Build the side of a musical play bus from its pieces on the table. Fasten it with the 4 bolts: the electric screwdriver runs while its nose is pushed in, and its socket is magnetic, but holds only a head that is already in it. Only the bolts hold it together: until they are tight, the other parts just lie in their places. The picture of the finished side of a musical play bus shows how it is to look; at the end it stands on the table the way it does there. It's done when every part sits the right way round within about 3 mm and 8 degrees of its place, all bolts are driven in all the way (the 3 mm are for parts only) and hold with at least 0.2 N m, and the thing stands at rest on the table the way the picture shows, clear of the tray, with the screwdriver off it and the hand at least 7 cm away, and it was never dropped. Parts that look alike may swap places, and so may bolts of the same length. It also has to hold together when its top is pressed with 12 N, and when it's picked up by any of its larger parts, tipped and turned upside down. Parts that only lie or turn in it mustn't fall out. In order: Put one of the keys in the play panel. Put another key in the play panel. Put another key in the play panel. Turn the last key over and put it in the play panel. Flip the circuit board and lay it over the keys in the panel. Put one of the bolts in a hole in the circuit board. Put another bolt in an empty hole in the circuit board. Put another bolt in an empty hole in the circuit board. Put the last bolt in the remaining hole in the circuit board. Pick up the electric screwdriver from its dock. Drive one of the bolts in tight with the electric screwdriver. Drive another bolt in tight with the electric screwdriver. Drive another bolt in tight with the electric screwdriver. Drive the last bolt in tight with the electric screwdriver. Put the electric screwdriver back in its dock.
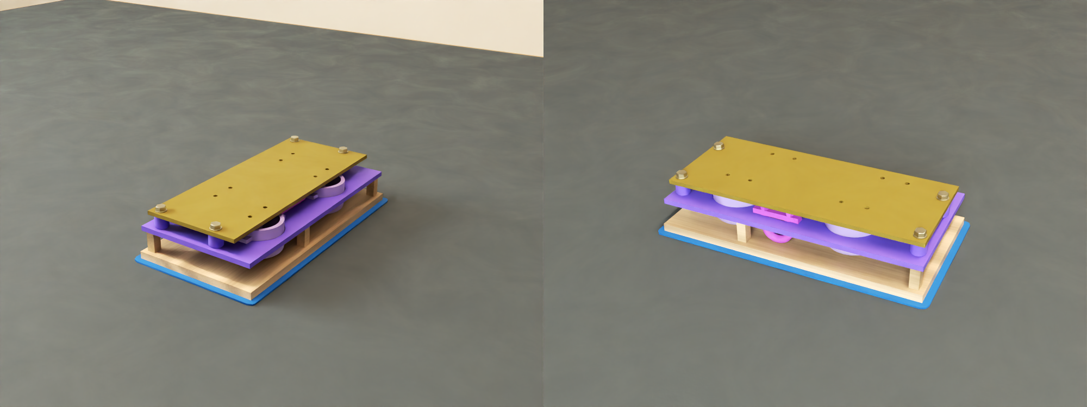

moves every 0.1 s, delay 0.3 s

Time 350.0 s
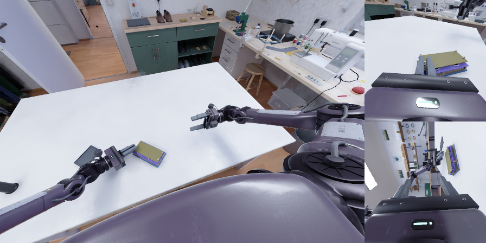C554 R510624334406499466499600500078e610570298 L437653318568523569571500430006e376576221

L499502499
L500501500
L500501500
L500501499
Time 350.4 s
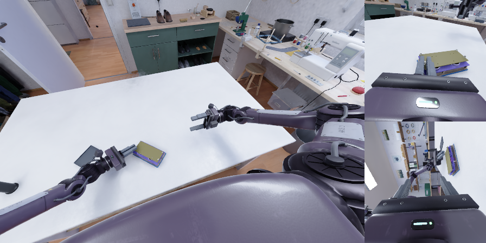C554 R510624334406499466499600500078e610570298 L437654318568523569571500430006e376577222

L501501499
hold
hold
hold
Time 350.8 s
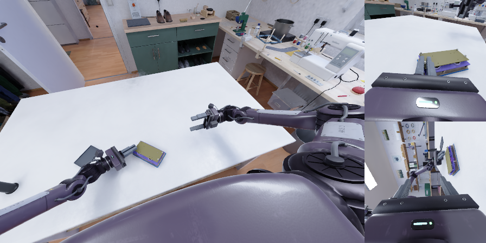C554 R510624334406499466499600500078e610570298 L437655318568523569571500430006e376578222

hold
hold
hold
hold
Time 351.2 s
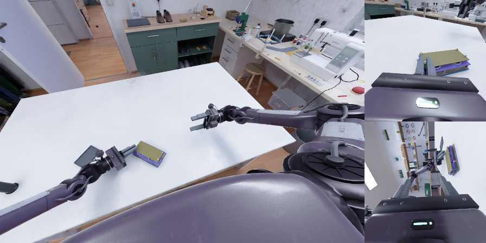C554 R510624334406499466499600500078e610570298 L437655318568523569571500430006e376578222

hold
hold
hold
hold
